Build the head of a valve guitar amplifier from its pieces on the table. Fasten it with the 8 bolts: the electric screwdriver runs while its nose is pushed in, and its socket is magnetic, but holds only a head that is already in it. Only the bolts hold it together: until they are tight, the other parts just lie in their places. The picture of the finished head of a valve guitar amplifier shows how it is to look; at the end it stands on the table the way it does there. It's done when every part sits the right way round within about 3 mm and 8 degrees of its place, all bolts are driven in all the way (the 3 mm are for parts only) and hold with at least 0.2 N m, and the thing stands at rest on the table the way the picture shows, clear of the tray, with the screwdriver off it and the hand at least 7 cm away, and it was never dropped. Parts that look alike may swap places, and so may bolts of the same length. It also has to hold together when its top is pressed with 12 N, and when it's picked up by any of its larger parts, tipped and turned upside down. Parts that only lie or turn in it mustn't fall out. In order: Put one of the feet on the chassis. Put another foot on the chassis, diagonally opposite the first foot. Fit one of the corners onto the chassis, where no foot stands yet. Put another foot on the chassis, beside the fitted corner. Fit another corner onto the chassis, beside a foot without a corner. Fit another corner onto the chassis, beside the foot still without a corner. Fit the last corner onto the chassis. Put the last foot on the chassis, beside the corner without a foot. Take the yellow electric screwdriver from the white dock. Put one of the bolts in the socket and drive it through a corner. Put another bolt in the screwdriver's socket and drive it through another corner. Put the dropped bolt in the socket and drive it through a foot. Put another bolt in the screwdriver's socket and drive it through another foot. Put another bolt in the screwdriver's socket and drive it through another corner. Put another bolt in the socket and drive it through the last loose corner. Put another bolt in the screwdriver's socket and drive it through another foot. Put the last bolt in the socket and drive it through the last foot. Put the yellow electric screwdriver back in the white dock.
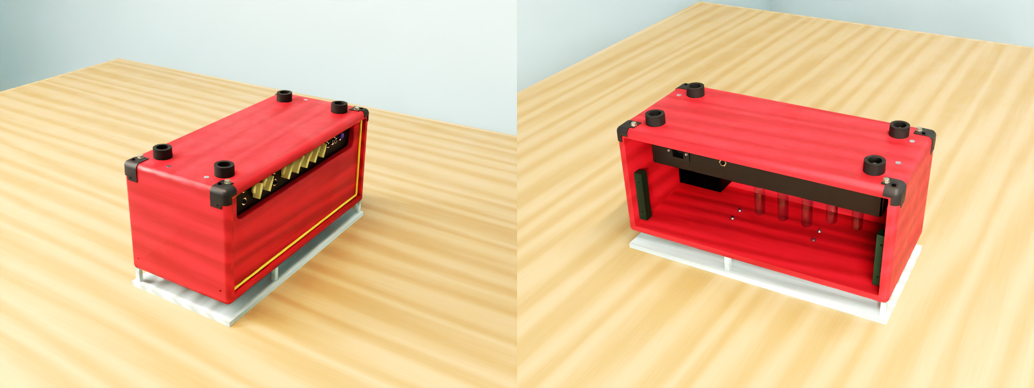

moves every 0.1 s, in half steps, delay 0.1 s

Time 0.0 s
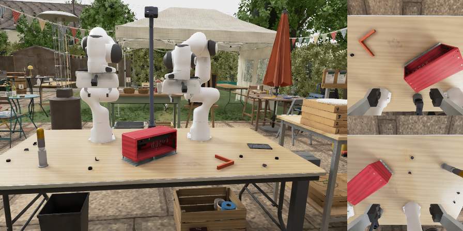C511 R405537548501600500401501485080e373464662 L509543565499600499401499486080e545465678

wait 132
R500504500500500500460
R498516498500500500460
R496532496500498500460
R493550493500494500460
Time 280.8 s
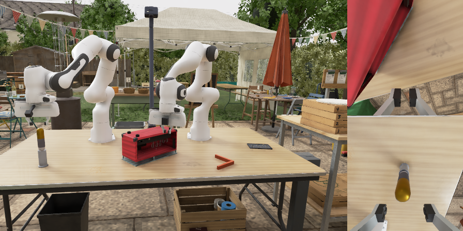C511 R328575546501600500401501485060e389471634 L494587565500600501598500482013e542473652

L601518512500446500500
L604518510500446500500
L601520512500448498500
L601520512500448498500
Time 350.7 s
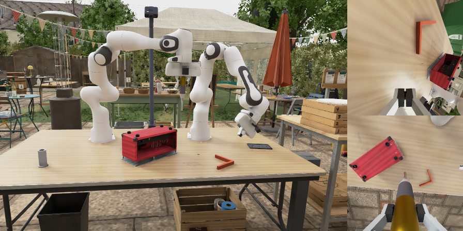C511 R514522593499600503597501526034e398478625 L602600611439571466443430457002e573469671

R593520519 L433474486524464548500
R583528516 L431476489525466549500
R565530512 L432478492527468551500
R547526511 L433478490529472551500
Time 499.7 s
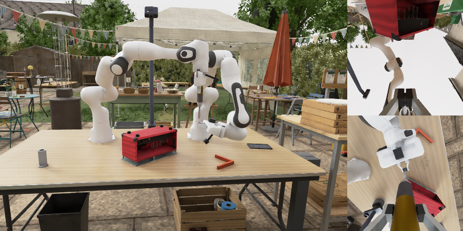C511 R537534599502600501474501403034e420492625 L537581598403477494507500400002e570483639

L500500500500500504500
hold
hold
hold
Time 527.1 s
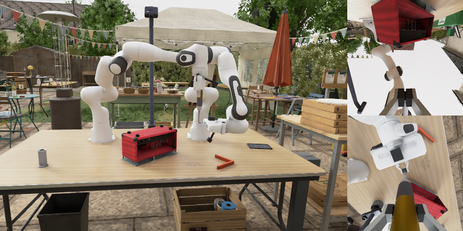C511 R537540599502600501474501403034e419491625 L537581599400495493507499400002e566477647

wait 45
L500500500500500500515
L500500500500500500512
hold
hold
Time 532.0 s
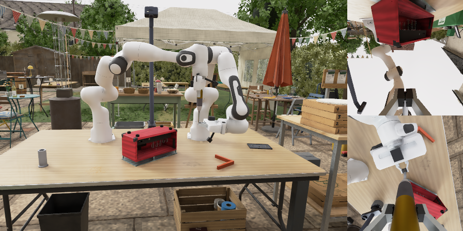C511 R537540599502600501474501403034e419491625 L537581599400495493507500400009e566477647

R500492500 L504500500
R500482498 L516500502
R492468497 L532504501500500500497
R476458498 L552508501500500498508
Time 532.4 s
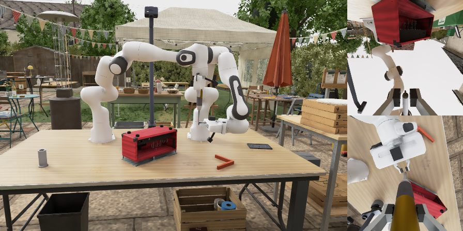C511 R537538598502600501474501403034e419491625 L538581599400495493507500400014e567477647

R455458492e458466502 L568514502497500494500
R431474483 L582524506491500485500
R412490474 L589530511486502477497
R404498475 L595530511479504466500
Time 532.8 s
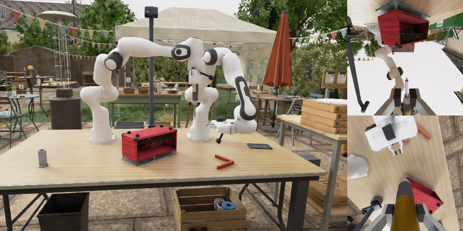C511 R528531597502600500474501403034e411484626 L552585599400500493507496400012e571479646

R402500477 L597530511476506458500
R400504476 L598534509473510451500
R398506474 L597538511473514449500
R398508478 L597536511473516447500
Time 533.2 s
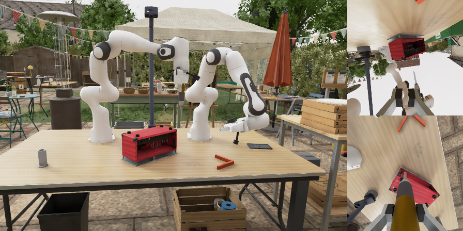C511 R507532591503600501475501403034e395472636 L574591602404528495499478402009e574478649

R399506480 L597534515473518447500
R397504480 L592532525475520447500
R396502478 L589532535479522448500
R398500476 L588532545481526448500
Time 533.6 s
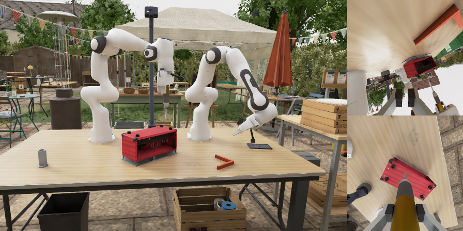C511 R485534587503600501475502403034e388466657 L595599606420560498475464410009e573476653

R400498476 L585530552481528448500
R402498477 L578528562483530448500
R402502477 L574526567487530449500
R400510476 L569528575489532449500
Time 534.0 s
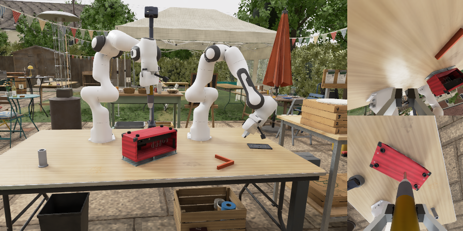C511 R464534582503600501474501403034e385466672 L613605617447585501445466423009e572472659

R404516477e494506538 L567528579493532451500
R414522478 L567530579494532453500
R431528481 L565530573498528460500
R455532490 L556534562499518470500
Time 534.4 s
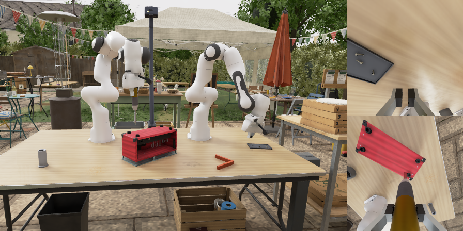C511 R443538577503600500474501403034e384467680 L628611633480598503420485441009e571470665

R476528496 L544534548500512480500
R492520499 L527536533
R500510500 L514534517501502494500
R502504500 L505526507
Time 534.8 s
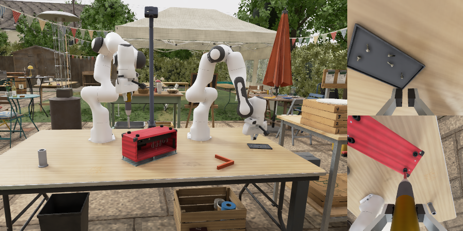C511 R437544575502600500474501403034e383467680 L638618644495600504414498450009e577474660

L502516502
L500510500
L500508500
hold
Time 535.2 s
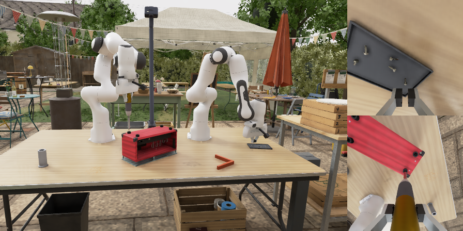C511 R437545575502600500474501403034e383467680 L639622645496600504413499450009e580476657

hold
hold
hold
hold
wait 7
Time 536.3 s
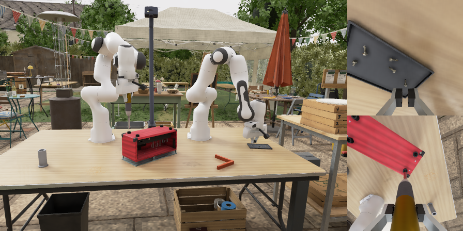C511 R437545575502600500474501403034e383467680 L639622645497600504413499450009e580477657

hold
hold
hold
hold
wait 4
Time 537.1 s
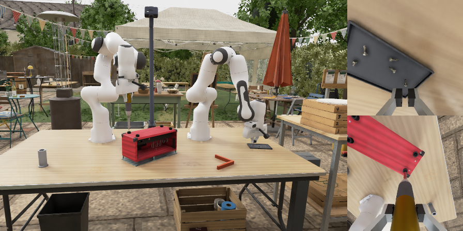C511 R437545575502600500474501403034e383467680 L639622645497600504413499450009e580477657

hold
hold
hold
hold
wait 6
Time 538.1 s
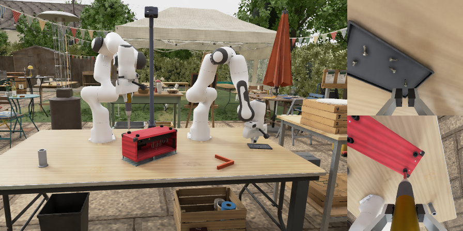C511 R437545575502600500474501403034e383467680 L639622645497600504413499450009e580477657

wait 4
R500500500
R500506498
R500510498
R500510500
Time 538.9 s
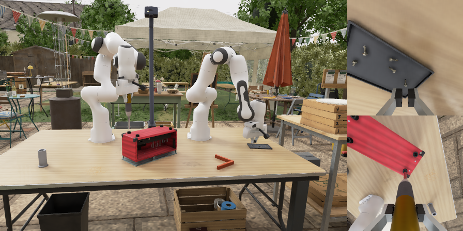C511 R437546575502600500474501403034e383467679 L639622645497600504413499450009e580477657

R502508500
R502506500
R500506502
R500506500
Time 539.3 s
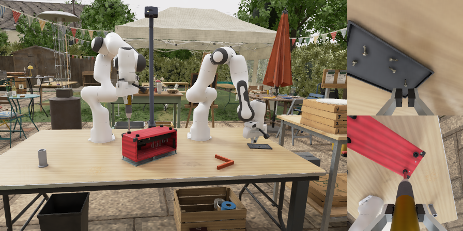C511 R437548575502600500474501403034e383467678 L639622645497600504413499450009e580477657

R500506500
hold
hold
hold
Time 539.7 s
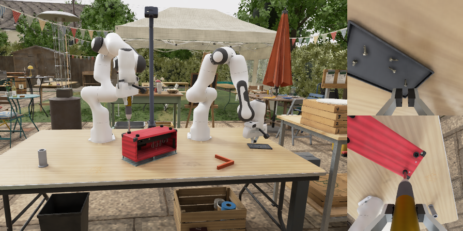C511 R437549575502600500474501403034e384467678 L639622645497600504413499450009e580477657

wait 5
R500502500
R500508500
R500512500
R500512500
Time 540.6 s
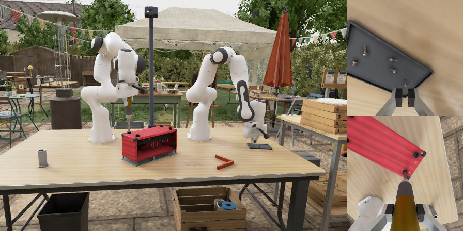C511 R437550575502600500474501403034e384467678 L639622645497600504413499450009e580477657

R500514500
R500510500
hold
hold
